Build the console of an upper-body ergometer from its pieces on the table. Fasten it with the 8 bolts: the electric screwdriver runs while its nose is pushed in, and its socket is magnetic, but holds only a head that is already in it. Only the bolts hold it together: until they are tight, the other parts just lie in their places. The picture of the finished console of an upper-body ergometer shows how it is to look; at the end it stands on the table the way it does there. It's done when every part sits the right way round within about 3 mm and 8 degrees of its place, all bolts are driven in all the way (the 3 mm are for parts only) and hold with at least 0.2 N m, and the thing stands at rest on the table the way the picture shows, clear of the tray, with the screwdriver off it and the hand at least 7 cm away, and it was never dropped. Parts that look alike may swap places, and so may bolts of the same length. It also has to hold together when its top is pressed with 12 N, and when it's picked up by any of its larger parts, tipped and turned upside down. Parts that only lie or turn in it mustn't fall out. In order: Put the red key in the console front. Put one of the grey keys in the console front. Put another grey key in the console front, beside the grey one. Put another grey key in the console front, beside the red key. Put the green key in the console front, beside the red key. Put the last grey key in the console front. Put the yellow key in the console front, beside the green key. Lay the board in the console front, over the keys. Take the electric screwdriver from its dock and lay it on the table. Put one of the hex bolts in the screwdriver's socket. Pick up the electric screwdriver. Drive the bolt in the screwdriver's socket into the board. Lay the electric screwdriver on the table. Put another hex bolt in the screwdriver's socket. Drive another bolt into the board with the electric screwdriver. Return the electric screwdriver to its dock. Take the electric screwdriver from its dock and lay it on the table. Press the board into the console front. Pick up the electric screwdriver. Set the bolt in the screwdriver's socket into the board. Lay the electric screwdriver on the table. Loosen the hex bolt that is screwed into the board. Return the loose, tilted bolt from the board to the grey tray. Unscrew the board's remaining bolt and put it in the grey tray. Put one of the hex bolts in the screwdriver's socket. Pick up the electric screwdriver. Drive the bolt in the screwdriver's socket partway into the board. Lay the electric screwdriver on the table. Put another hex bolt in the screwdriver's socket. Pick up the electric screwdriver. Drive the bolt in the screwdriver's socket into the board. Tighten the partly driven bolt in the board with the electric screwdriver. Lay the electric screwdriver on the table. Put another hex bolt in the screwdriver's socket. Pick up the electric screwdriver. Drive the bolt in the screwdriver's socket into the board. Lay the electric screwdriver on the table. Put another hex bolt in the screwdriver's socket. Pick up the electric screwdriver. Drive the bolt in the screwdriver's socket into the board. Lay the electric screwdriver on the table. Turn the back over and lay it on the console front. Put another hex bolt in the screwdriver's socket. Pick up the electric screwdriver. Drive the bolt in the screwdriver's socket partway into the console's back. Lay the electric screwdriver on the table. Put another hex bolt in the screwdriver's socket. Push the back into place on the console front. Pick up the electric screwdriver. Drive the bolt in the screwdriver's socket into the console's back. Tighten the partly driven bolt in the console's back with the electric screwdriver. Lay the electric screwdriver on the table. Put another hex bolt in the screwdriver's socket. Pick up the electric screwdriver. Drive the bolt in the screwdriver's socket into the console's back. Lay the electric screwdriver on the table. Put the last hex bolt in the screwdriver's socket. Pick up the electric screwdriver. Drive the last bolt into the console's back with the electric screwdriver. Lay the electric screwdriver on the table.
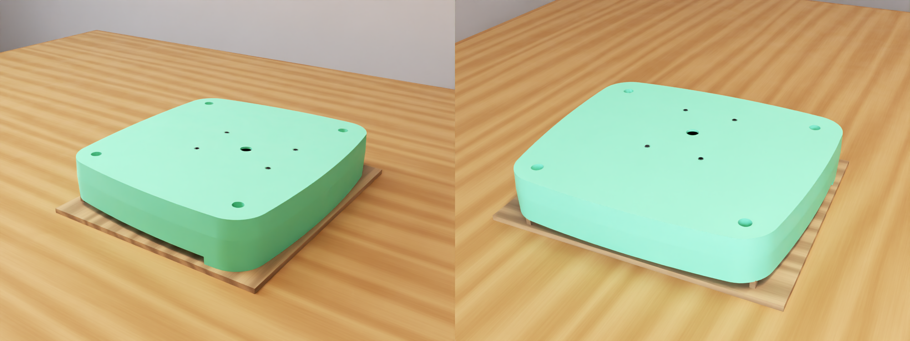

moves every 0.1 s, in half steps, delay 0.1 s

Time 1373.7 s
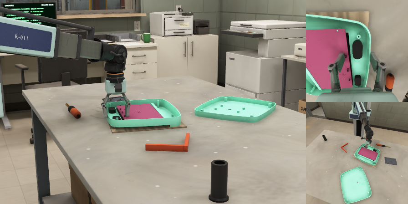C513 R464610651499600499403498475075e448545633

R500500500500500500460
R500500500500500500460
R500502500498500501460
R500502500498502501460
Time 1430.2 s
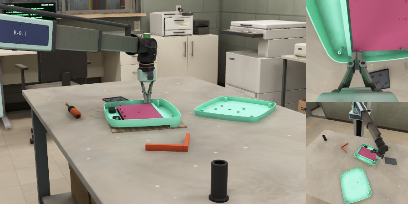C513 R492610706499600498403499477000e477547688

hold
hold
hold
hold
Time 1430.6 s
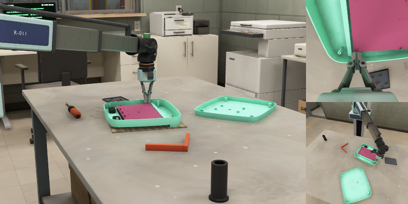C513 R492610706499600498403498477000e477547688

hold
R499500503
hold
hold
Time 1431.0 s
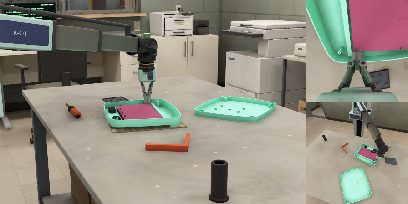C513 R492610706499600498403498477000e477547688

hold
hold
hold
hold
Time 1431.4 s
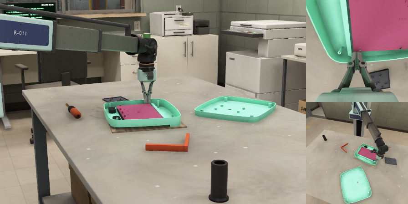C513 R492610706499600498403498477000e477547688

hold
hold
hold
hold
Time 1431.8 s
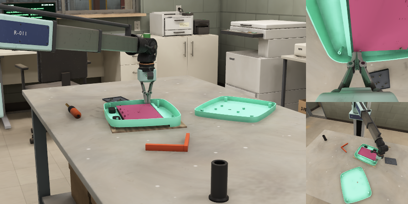C513 R492610706499600498403498477000e477547688

hold
hold
hold
hold
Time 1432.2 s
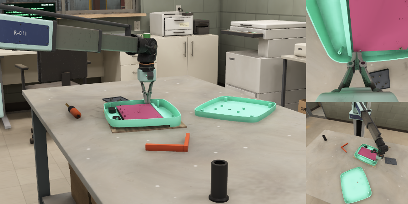C513 R492610706499600498403498477000e477547688

hold
hold
hold
hold
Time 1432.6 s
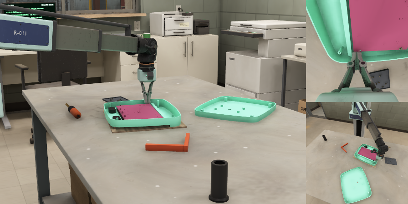C513 R492610706499600498403498477000e477547688

hold
hold
hold
hold
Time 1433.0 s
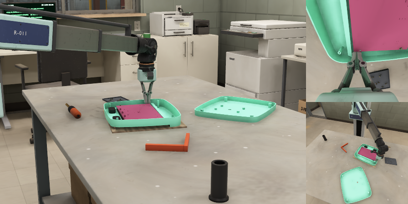C513 R492610706499600498403498477000e477547688

hold
hold
hold
hold
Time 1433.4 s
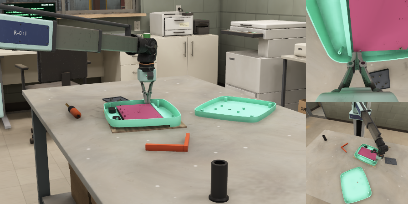C513 R492610706499600498403498477000e477547688

hold
hold
hold
hold
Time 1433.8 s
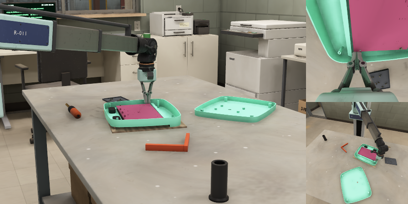C513 R492610706499600498403498477000e477547688

hold
hold
hold
hold
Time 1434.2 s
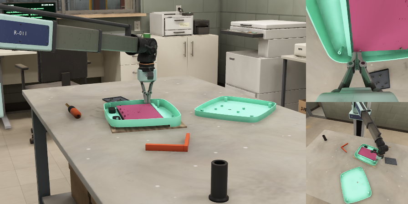C513 R492610706499600498403498477000e477547688

hold
hold
hold
hold
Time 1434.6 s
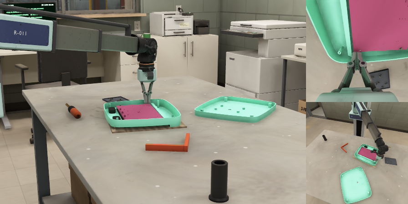C513 R492610706499600498403498477000e477547688

hold
hold
hold
hold
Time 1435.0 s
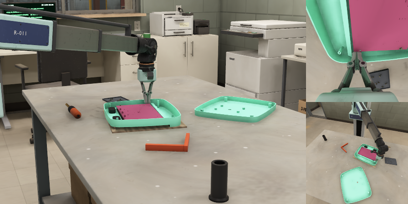C513 R492610706499600498403498477000e477547688

hold
hold
R498498501503498501500
R498498501505496502500
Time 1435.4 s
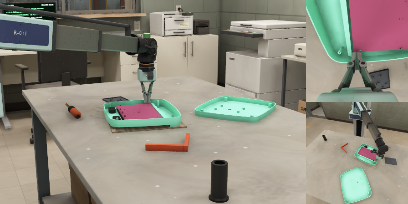C513 R492610706499600498403498477000e477547688

R498496501511498502500
R498496501514500503500
R500496500517500504500
R500496500517500504500
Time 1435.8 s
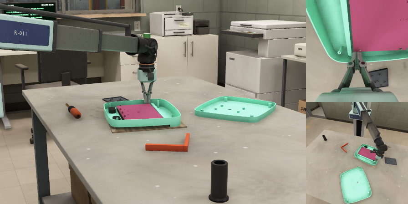C513 R492610706498600503403499476000e477547685

R500498500514500503500
R498500501511500502500
R499502503
hold
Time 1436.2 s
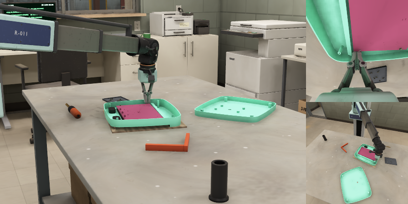C513 R492609706496599511403499476000e478547681

R499502503
hold
hold
hold
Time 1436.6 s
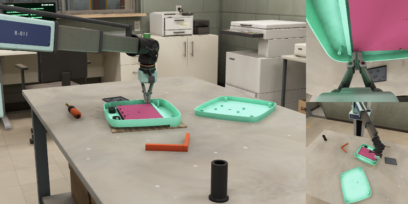C513 R492609706496599512403499476000e478547680

hold
hold
R499504503
R499506503
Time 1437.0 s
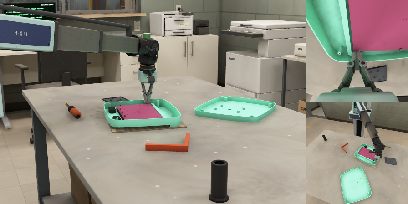C513 R492609706496599512403499476000e478547680

R499508503
hold
hold
R500500500
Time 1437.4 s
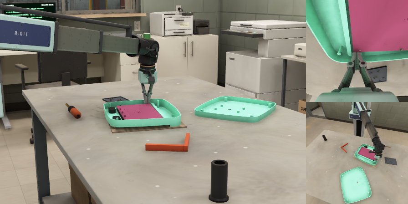C513 R492610706496599512403499476000e478547680

hold
hold
hold
hold
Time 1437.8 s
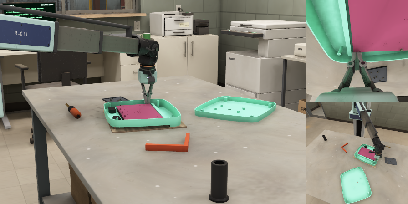C513 R492610706496599512403499476000e478547680

hold
hold
hold
hold
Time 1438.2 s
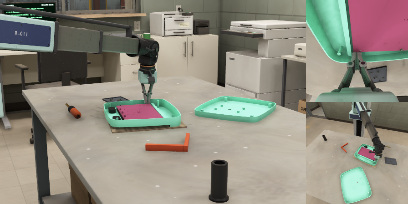C513 R492610706496599512403499476000e478547680

hold
hold
hold
hold
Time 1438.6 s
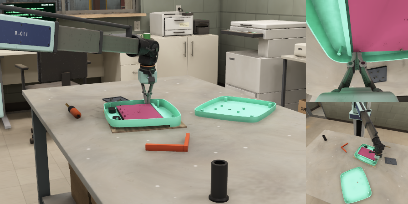C513 R492610706496599512403499476000e478547680

hold
hold
hold
hold
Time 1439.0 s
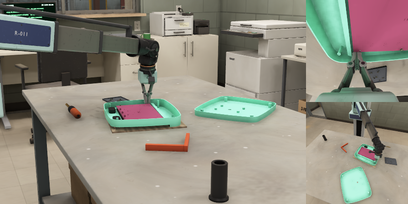C513 R492610706496599512403499476000e478547680

hold
hold
hold
hold
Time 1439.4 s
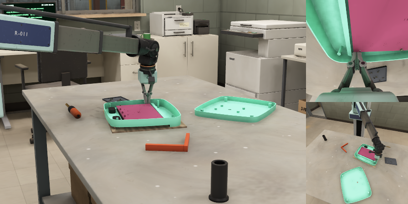C513 R492610706496599512403499476000e478547680

hold
hold
hold
hold
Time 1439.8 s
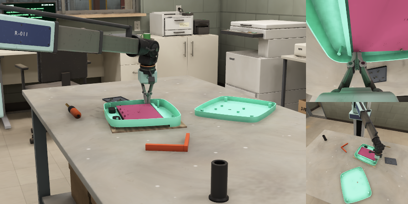C513 R492610706496599513403499476000e478547680

hold
hold
hold
hold
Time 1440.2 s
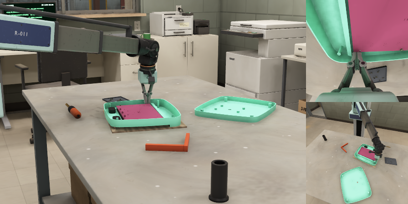C513 R492610706496599513403499476000e478547680

hold
hold
hold
hold
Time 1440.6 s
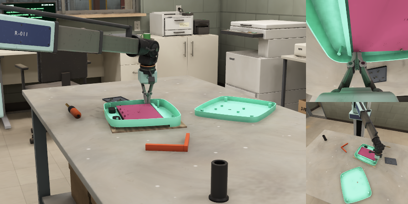C513 R492610706496599513403499476000e478547680

hold
hold
R500502500
R500506500497500499500
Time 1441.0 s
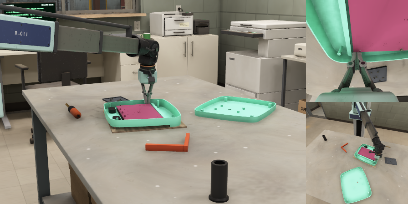C513 R492610706496599513403499476000e478547680

R501508502496500500500
R501512502493500498500
R501512502493500498500
R501512502493500498500
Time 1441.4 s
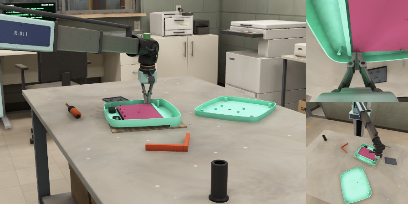C513 R492610706496599511403499476000e478547681

R501512502493500498500
R501512502493500498500
R501512502493500498500
hold
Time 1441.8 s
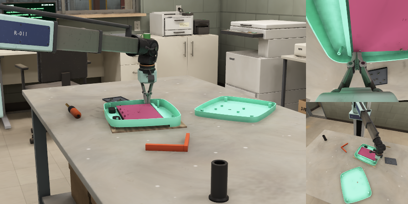C513 R492610706497600507403499476000e478547683

R501514502493500498500
R501514502493500498500
R501514502493500498500
R501514502493500498500
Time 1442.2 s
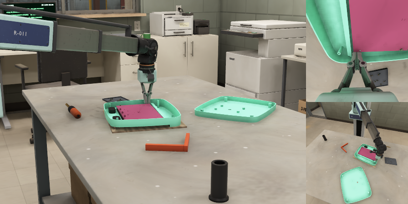C513 R492610706498600504403499476000e477547685

R501514502493500498500
hold
hold
hold
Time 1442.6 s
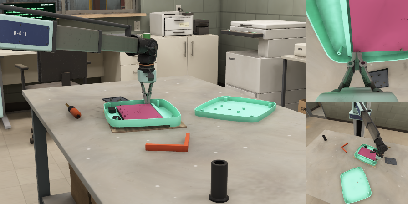C513 R492610706498600502403499476000e477547686

hold
hold
hold
hold
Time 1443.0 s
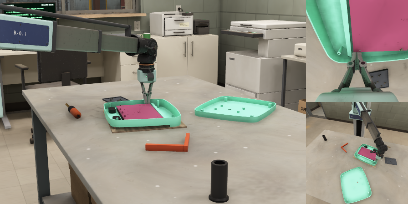C513 R492610706498600501403499476000e477547687

hold
hold
hold
hold
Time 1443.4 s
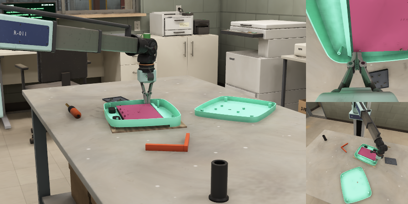C513 R492610706499600501403499476000e477547687

hold
hold
hold
hold
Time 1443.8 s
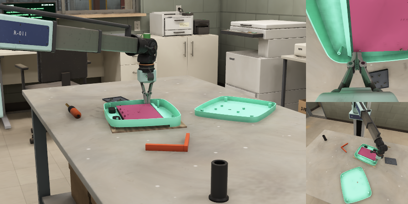C513 R492610706499600501403499476000e477547687

hold
hold
hold
hold
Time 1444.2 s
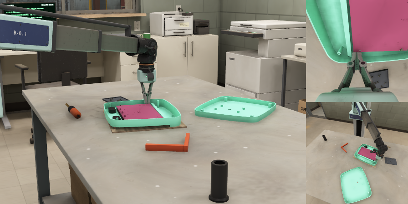C513 R492610706499600500403499476000e477547687

hold
hold
hold
hold
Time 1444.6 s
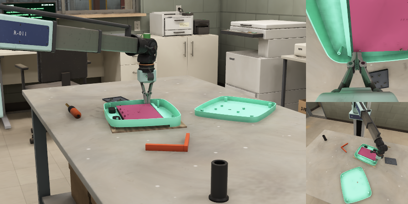C513 R492610706499600500403499476000e477547687

hold
hold
hold
hold
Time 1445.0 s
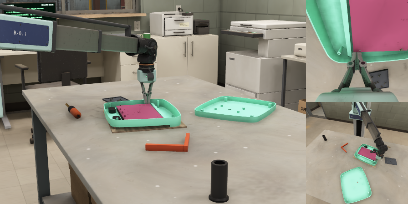C513 R492610706499600500403499476000e477547687

hold
hold
hold
hold
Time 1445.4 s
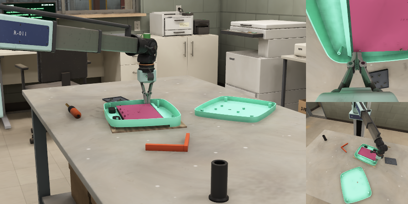C513 R492610706499600500403499476000e477547687

hold
hold
hold
hold
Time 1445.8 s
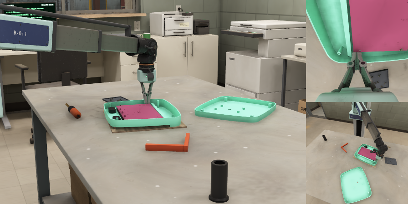C513 R492610706499600500403499476000e477547687

hold
hold
hold
hold
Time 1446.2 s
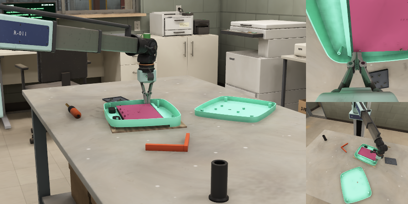C513 R492610706499600500403499476000e477547687

hold
hold
hold
hold
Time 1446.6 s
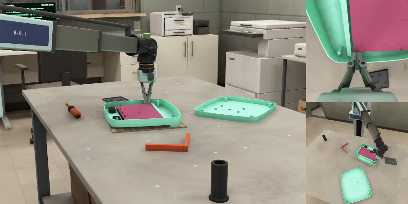C513 R492610706499600500403499476000e477547687

hold
hold
hold
R500514500
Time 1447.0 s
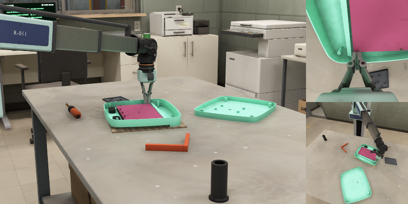C513 R492610706499600500403499476000e477547687

R500516500498500501500
R500516500496500500500
hold
R500518500494500500500
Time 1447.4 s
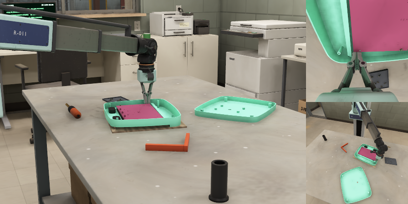C513 R492610706499600500403499475000e477547687

R500516500493502498500
R500516500493502498500
R500518500493502498500
R500516500493500498500
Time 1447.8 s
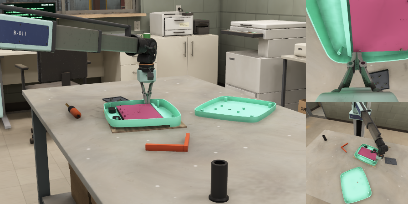C513 R492610706499600498403499476000e477547689

R500516500493500498500
R500516500494500500500
R500518500494502500500
hold
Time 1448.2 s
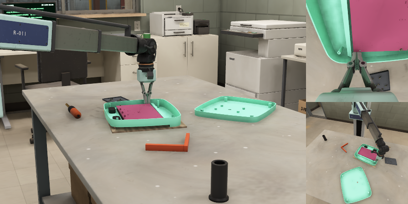C513 R492610706500600495403498476000e477548690

hold
R500516500
hold
hold
